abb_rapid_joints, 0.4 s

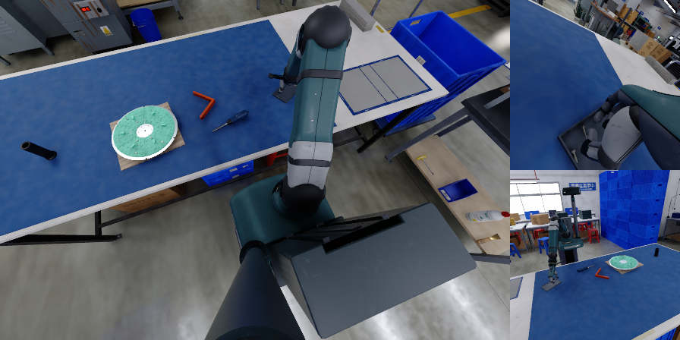R joints 23 45 100 -2 17, 646 -217 23, 10 15 -98, 81 -59 -1, 5, tips 18 33 107, 18 62 108, 6 44 74. Torso joints 555. Base. Camera -7 155 721, 34 -12 -93, -33 -95 0
MoveAbsJ [22.6,44.8,99.6,-2.4,16.9], vmax, fine, tool0;
g_MoveTo 5.0;
Set_thumb [17.9,32.6,106.6];
Set_index [18.2,61.5,107.8];
Set_middle [6.0,43.6,73.8];
Set_torso [555.5];
Set_base [0.0,0.0,0.0];

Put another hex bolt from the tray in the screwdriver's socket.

MoveAbsJ [22.6,47.1,99.9,-4.5,27.0], vmax, fine, tool0;
g_MoveTo 5.2;
Set_thumb [17.9,32.3,106.6];
Set_index [18.1,61.4,108.4];
Set_middle [6.0,43.6,74.0];
